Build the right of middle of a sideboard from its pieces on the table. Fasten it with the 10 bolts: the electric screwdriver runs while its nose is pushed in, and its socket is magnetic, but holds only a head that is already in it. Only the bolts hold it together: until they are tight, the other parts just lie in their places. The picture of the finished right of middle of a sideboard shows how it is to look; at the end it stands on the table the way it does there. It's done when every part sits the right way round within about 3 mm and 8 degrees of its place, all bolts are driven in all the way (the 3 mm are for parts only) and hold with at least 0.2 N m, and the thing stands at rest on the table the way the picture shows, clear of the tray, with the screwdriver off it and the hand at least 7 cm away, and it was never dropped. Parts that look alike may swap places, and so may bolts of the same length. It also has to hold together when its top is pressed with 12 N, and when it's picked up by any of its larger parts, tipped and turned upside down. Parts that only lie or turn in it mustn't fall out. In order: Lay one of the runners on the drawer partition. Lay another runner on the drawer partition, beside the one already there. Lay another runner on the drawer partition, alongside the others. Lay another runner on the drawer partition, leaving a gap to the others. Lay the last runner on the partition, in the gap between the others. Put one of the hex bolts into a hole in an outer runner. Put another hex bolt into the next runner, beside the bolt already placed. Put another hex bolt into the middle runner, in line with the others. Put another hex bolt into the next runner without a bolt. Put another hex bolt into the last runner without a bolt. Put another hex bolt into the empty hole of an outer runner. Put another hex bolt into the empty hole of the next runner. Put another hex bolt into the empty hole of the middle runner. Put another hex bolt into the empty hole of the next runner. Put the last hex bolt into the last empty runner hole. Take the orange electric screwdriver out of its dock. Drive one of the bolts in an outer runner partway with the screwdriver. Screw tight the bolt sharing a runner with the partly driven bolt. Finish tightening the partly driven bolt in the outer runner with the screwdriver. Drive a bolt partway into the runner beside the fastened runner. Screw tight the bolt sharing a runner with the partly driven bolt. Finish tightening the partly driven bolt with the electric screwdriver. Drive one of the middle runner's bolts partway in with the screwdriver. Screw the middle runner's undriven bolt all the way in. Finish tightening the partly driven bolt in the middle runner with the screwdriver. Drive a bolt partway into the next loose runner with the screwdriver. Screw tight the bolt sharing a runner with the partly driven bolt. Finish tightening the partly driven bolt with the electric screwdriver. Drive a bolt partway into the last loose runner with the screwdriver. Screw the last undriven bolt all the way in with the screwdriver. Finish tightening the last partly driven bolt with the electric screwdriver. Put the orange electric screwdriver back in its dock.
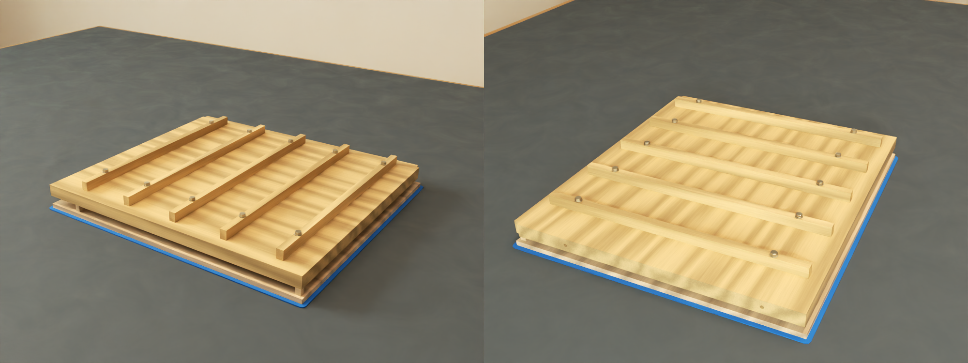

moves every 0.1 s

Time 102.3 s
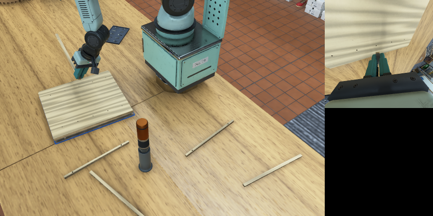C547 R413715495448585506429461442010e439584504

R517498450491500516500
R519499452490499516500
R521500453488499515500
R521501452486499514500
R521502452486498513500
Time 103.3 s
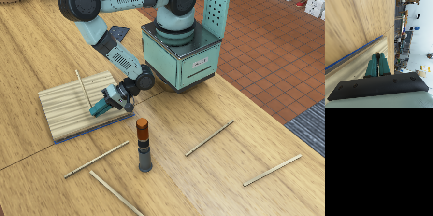C547 R436716443418547468460412473010e439620466

R518511469488496503500
R510515481492498502500
R504516491
R501513497499499500500
R500507499
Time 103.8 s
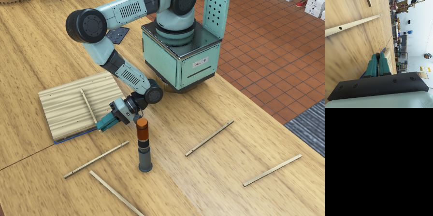C547 R441723434418540459464408483010e442632459

R500503500
hold
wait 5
R500500500500500500514
R500500500500500500512
hold
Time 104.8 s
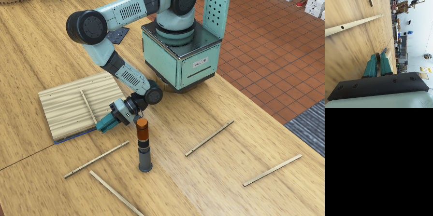C547 R441724434418540459464408482022e443633459

hold
hold
hold
hold
hold
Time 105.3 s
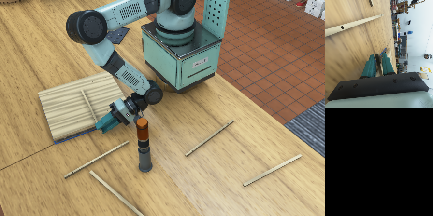C547 R441724434418540459464408482022e443633459

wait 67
R503498502
R509492505
R509485504500499497500
R501478500500497490500
R492476498500495483505
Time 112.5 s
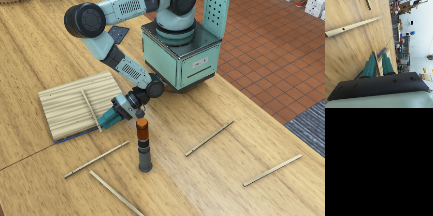C547 R443718435422546458458411482022e441625462

R488480498500494478500
R488483503501493474500
R491486511502492473497
R494488518504493473500
R495491524506494474500
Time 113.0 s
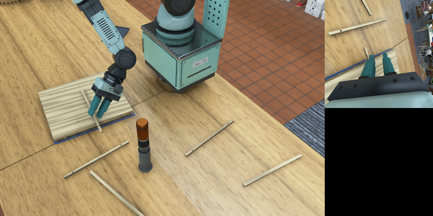C547 R439709439455575452426439473024e436592493

R494495527510495475500
R491501528515496476500
R489507525519497480500
R489511521521499484500
R488512518521500489500
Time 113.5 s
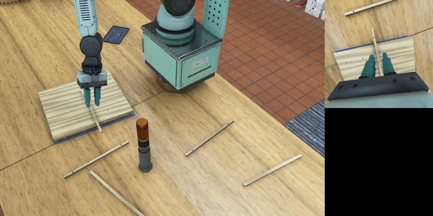C547 R435711452491596475411481458024e448577492

R488512515520500493500
R490512512518500496500
R493512508512500498500e513515466
R496512504506500499500
R498510502503500500500
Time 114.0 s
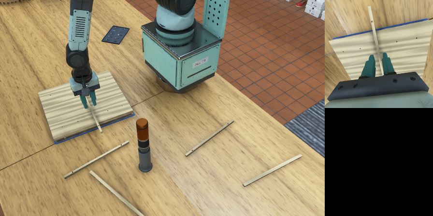C547 R431717458500600499411500455024e457582469

R500505500
R500502500
hold
hold
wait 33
R500501500
